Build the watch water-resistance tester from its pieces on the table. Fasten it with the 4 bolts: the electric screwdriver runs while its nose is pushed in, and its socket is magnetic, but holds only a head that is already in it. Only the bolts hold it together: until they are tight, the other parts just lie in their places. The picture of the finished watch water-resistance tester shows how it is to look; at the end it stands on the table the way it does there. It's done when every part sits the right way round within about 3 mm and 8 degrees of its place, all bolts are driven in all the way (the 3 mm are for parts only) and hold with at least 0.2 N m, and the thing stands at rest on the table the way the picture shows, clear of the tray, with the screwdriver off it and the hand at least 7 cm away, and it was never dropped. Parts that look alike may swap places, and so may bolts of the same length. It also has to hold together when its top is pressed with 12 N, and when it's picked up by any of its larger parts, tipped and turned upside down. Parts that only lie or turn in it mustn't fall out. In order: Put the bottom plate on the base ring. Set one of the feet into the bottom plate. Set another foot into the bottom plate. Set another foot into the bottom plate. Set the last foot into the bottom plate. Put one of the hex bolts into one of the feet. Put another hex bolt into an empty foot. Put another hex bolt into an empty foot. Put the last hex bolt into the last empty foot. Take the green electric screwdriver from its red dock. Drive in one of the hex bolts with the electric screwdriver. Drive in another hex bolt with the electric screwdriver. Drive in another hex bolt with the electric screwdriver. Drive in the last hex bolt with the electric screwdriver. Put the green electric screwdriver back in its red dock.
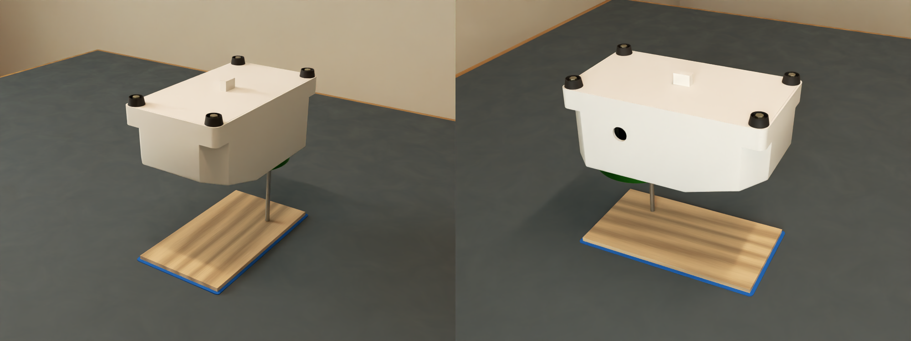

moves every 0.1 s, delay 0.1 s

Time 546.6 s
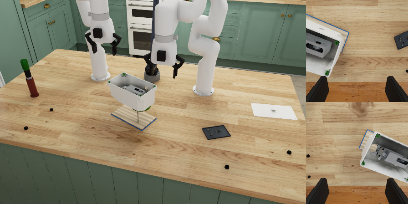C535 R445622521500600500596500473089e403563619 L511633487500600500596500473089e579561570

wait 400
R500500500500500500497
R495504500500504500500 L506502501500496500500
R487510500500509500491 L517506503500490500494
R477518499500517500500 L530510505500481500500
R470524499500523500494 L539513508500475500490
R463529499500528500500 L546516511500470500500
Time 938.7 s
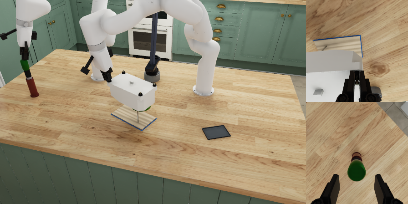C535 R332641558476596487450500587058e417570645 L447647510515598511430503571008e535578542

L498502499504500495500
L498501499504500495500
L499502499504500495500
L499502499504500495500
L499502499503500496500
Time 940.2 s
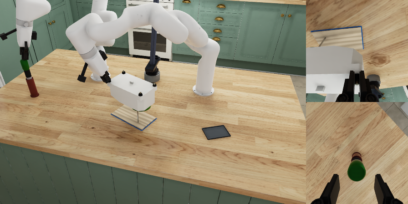C535 R332641558476596487450500587058e417570645 L445649509531592524430505571008e521595535

L500501499
L501501499
hold
hold
L500501500
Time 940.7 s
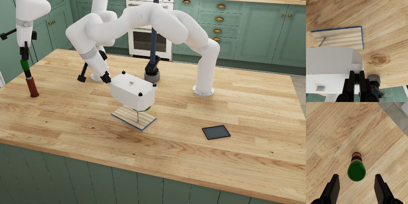C535 R332641558476596487450500587058e417570645 L445649509531592524430505572008e521595535

hold
hold
hold
hold
hold
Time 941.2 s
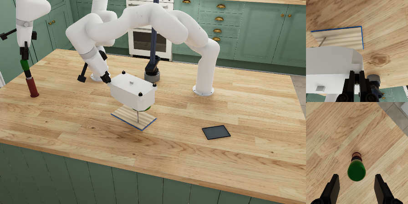C535 R332641558476596487450500587058e417570645 L445649509531592524430505571008e521595535

hold
hold
hold
hold
hold
hold
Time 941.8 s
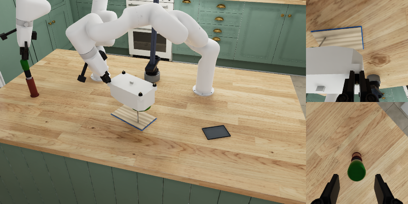C535 R332641558476596487450500587058e417570645 L445649509531592524430505571008e521595535

hold
hold
hold
hold
hold
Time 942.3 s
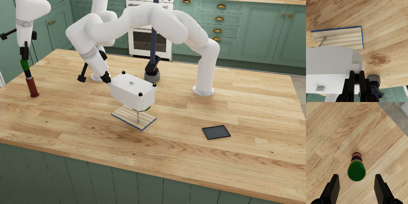C535 R332641558476596487450500587058e417570645 L445649509531592524430505571008e521595535

hold
hold
hold
hold
hold
hold
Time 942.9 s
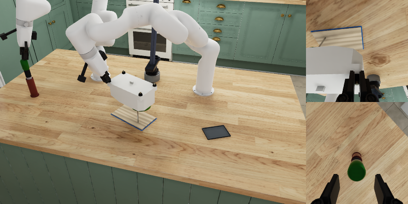C535 R332641558476596487450500587058e417570645 L445649509531592524430505571008e521595535

hold
hold
hold
hold
hold
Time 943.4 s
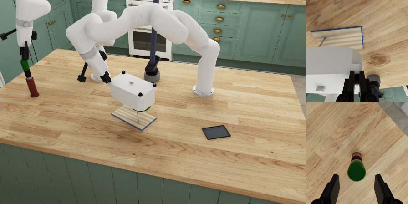C535 R332641558476596487450500587058e417570645 L445649509531592524430505571008e521595535

hold
hold
hold
hold
hold
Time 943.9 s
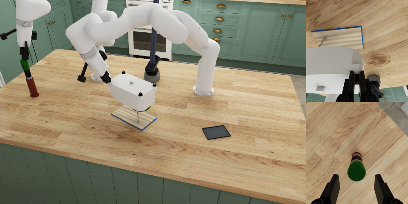C535 R332641558476596487450500587058e417570645 L445649509531592524430505571008e521595535

hold
hold
hold
hold
hold
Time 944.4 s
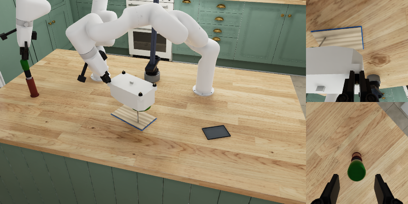C535 R332641558476596487450500587058e417570645 L445649509531592524430505571008e521595535

hold
hold
hold
hold
hold
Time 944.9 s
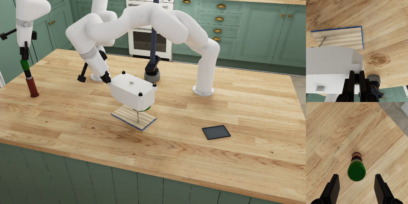C535 R332641558476596487450500587058e417570645 L445649509531592524430505571008e521595535

hold
hold
hold
hold
hold
